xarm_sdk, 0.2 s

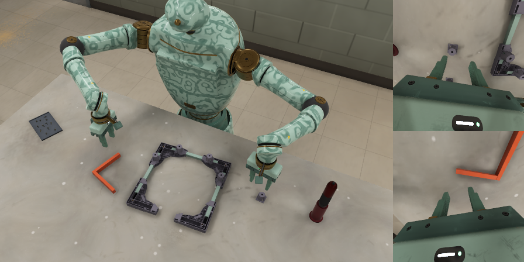R 557 -164 89, 0 -1 -100, 100 9 0, 44. L 485 447 91, -1 -1 -100, -15 -99 1, 52. Base. Camera 1201 548 1134, -60 -30 -74, -44 90 0
right.set_servo_cartesian([556.6, -163.7, 89.2, -179.7, 0.3, 95.1])
right.set_gripper_position(340)
left.set_servo_cartesian([485.0, 446.9, 90.9, 179.4, 0.3, -8.8])
left.set_gripper_position(402)
base.move(0.0, 0.0, 0.0)

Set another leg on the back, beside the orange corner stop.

right.set_servo_cartesian([556.5, -163.8, 89.2, -179.8, 0.3, 95.1])
left.set_servo_cartesian([488.4, 462.8, 74.7, 180.0, 0.2, -3.2])
